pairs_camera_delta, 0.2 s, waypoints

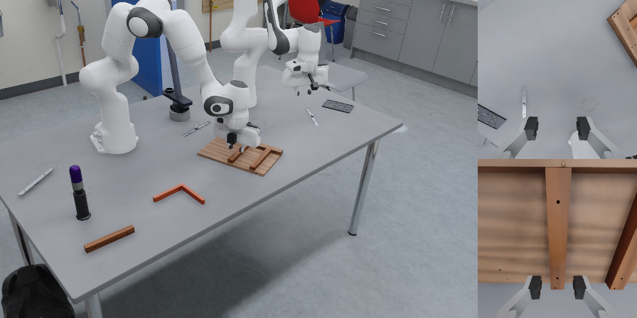R -12 -47 1804, -4 84 54, 89 28 -37, 38. L 283 -293 1918, -4 85 53, -96 13 -27, 46. Camera 986, 4 -84 -54

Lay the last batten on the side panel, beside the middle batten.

R: position x=+0 y=-3 z=-2 rotation rx=-0.1 ry=+0.4 rz=+0.1 | L: position x=+0 y=+0 z=+0 rotation rx=+0.0 ry=+0.1 rz=-0.2
